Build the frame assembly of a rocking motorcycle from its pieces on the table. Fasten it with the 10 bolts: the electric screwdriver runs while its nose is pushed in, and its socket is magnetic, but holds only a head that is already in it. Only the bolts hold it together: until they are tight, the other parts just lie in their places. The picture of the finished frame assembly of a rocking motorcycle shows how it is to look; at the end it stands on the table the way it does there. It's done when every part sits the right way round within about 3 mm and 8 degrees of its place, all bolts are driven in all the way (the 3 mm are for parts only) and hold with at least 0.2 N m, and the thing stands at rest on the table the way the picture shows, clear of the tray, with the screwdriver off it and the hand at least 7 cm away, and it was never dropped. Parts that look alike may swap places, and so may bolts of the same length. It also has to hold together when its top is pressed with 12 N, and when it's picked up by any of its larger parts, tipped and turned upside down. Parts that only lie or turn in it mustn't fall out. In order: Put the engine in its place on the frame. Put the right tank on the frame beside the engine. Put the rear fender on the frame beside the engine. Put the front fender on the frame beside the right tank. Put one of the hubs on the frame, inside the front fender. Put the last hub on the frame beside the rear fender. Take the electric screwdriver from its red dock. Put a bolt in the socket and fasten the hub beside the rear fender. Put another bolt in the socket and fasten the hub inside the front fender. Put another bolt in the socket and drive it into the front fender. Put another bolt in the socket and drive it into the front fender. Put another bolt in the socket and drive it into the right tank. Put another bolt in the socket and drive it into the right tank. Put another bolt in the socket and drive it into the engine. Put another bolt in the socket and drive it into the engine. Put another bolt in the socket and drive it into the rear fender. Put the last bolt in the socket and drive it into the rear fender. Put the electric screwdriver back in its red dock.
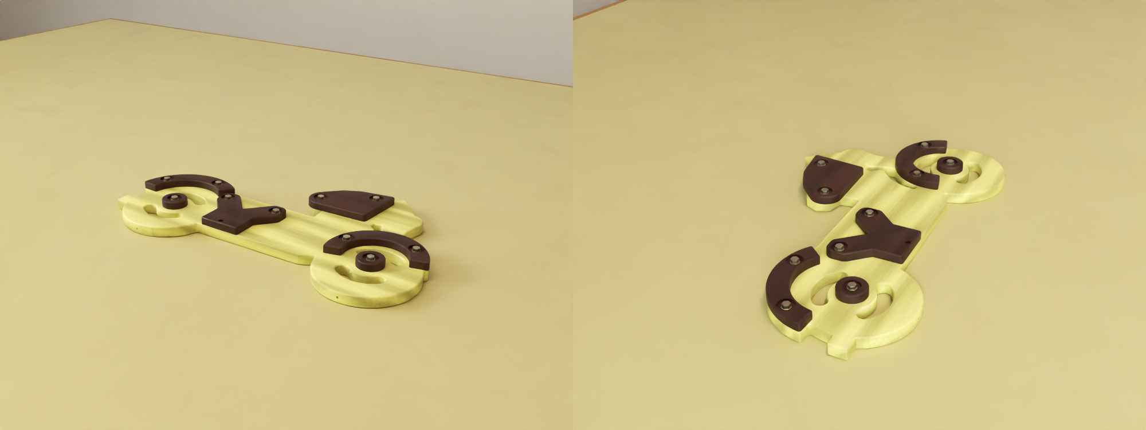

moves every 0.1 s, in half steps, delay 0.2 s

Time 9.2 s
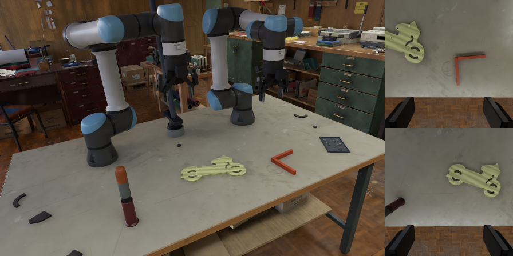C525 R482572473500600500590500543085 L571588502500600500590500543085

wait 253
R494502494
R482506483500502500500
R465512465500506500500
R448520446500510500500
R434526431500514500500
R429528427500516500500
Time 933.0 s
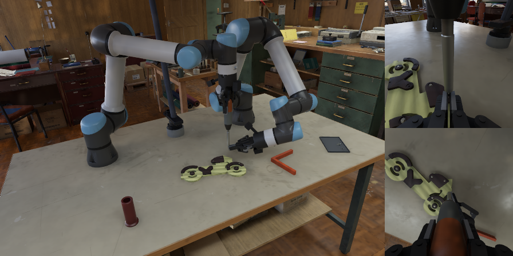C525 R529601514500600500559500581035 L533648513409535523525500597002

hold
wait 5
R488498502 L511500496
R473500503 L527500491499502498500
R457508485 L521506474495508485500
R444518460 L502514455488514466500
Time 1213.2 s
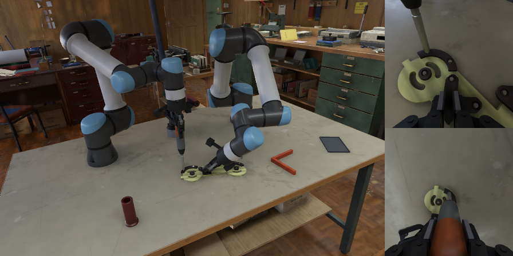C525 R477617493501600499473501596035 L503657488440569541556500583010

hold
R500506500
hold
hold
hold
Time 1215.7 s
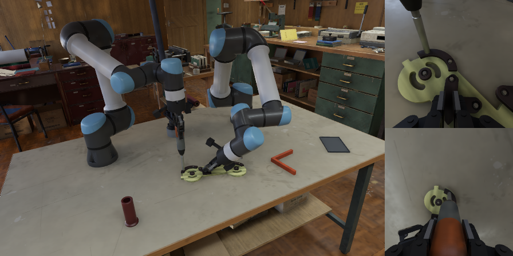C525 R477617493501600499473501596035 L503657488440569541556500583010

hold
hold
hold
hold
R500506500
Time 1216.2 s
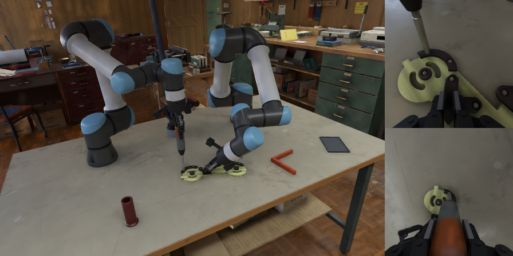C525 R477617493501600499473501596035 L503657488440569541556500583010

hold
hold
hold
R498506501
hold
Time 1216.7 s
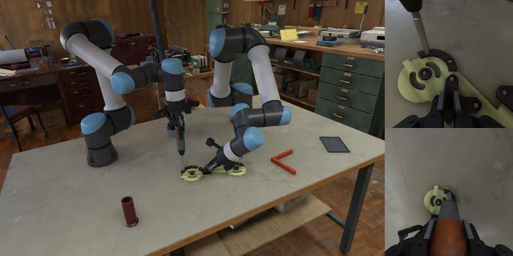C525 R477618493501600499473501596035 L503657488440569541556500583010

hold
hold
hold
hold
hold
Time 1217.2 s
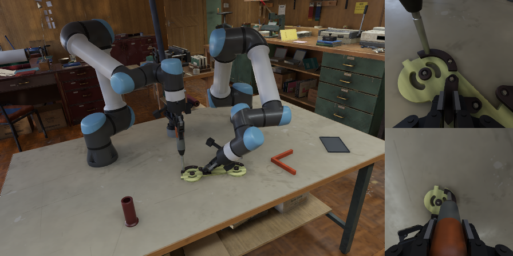C525 R477618493501600499473501596035 L503657488440569541556500583010

hold
hold
hold
hold
hold
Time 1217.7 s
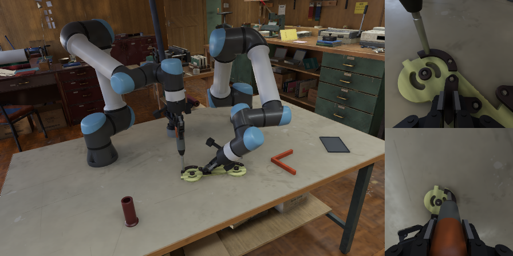C525 R477618493501600499473501596035 L503657488440569541556500583010

hold
R500502500
R500496500
R501496502
hold
R500498500
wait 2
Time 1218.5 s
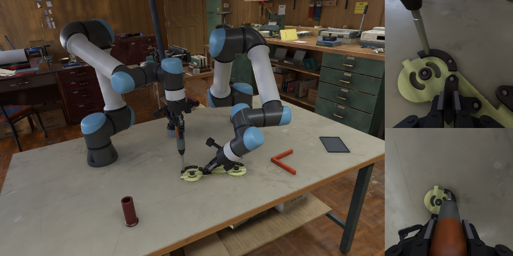C525 R477617493501600499473501596035 L503657488440569541556500583010

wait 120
R500494500
R500486500
R499476498
R496468495
R489458485500504500500 L500504500
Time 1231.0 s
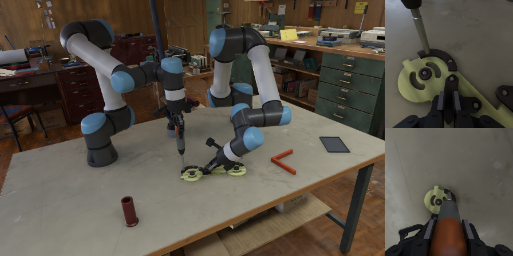C525 R477615493501600499473501596035 L503657488440569541556500583010

R476446462500510500500 L501490502
R465444440500514500500 L503466503496500495500
R457446428500518500500 L513432506492500490500
R452452421501520502500 L527412510488500483540
R448456416499522503500 L539408516487500479540
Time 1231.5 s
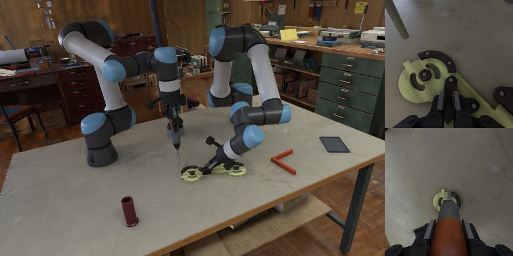C525 R471603484502600499481501598035 L504652488442571539556500583010

R448458414499522503500 L544416519488500479540
R450458414498522501500 L542430519490500482534
R450460414500524500500 L536444518491502486500
R448460414501524502500 L525462513
R448462414499524503500 L517480507501500496500
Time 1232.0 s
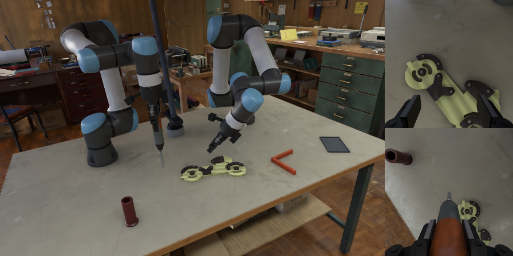C525 R457592461501600499501501600035 L514630493455584530556501583085

R450464414499524503500 L508494504501500497500
R450466414498522501500 L503498501
R448470414500520500500
R449478418501518502500
R455490429501514502500
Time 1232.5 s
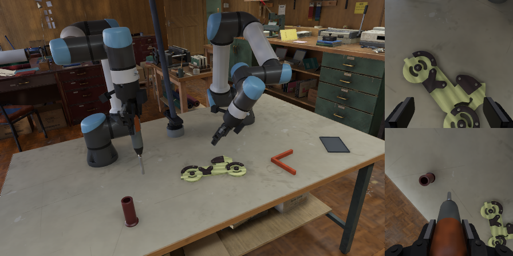C525 R445583441501600499521501598035 L517626494457586529556500583085

R466500444498510501500
R480510465498506501500
R490514484498504501500
hold
R500500500
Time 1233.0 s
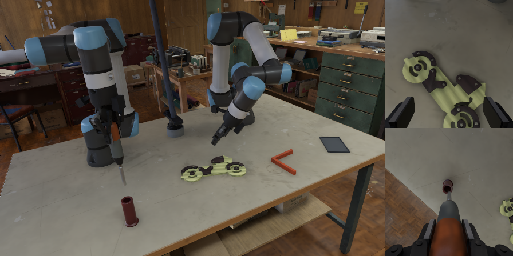C525 R434582424501600499532500595035 L517626494457586529556500583085

hold
hold
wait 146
R500504500
R500516500
R500534500
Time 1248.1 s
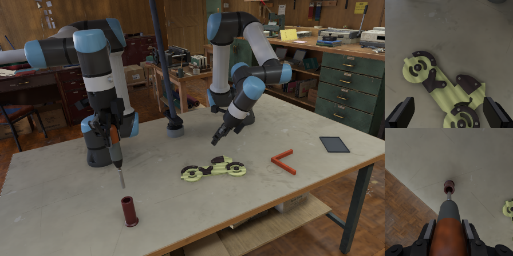C525 R434583424500600499533501594035 L517626494457586529556500583085

R500556500
R498572501
R498578501
R500578500
R500578500
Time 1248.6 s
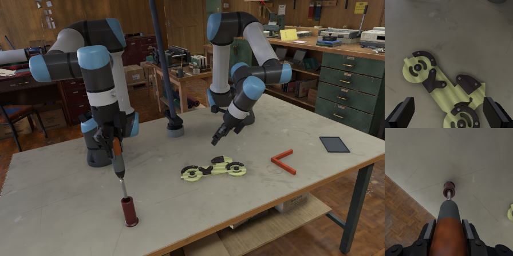C525 R434597424500600499533501594035 L517626494457586529556500583085

R501572502
R499558503
R500538500
R500524500
R500514500
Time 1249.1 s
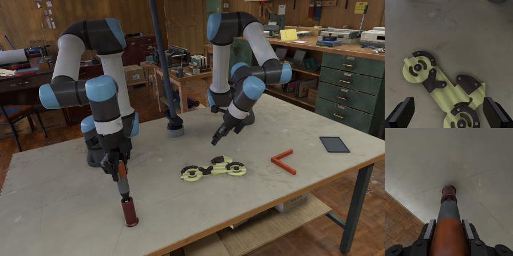C525 R434616424500600499533501594035 L517626494457586529556500583085

hold
hold
hold
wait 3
R498500501501500502521
hold
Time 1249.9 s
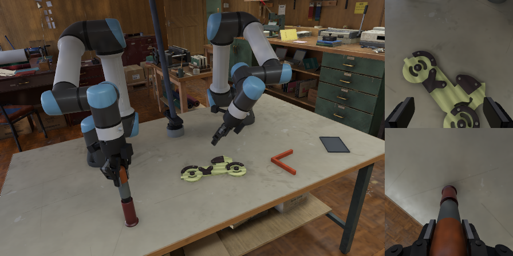C525 R434619423501600499533501594035 L517626494457586529556500583085

hold
hold
hold
hold
hold
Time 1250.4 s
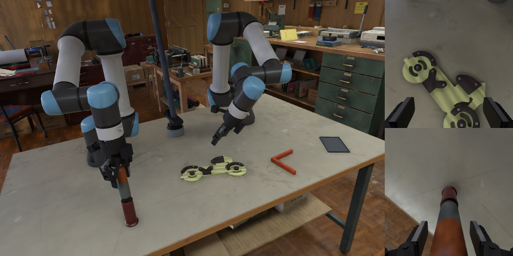C525 R434619424500600499533501594056 L517626494457586529556500583085

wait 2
R500488500
R502470499
R502440499
R499414498
R499406498
R500414500
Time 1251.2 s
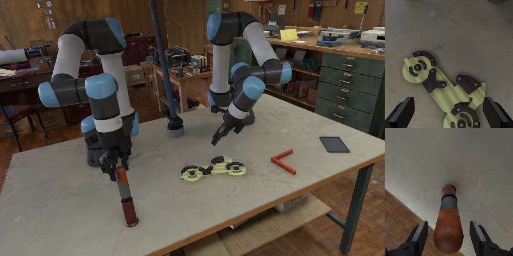C525 R434607423500600499533501594056 L517626494457586529556500583085

R501436502
R501458502
R500480500
R500492500
hold
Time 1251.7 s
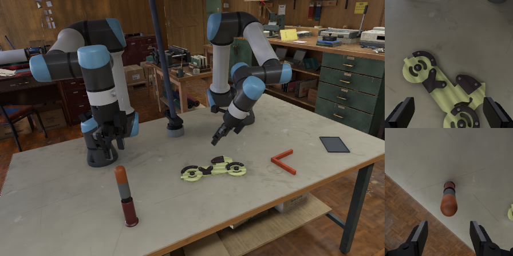C525 R434592424500600499533501594056 L517626494457586529556500583085

hold
hold
hold
hold
hold
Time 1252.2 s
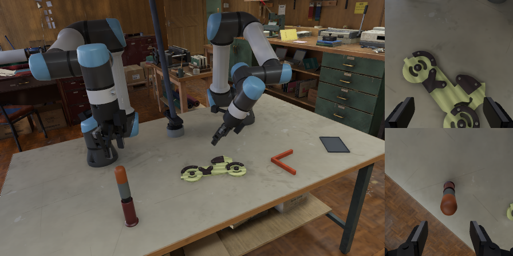C525 R434592424500600499533501594056 L517626494457586529556500583085

hold
hold
hold
hold
hold
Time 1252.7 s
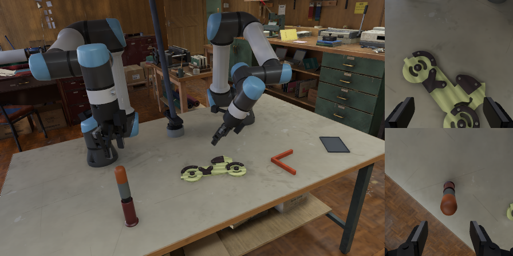C525 R434592424500600499533501594056 L517626494457586529556500583085

done
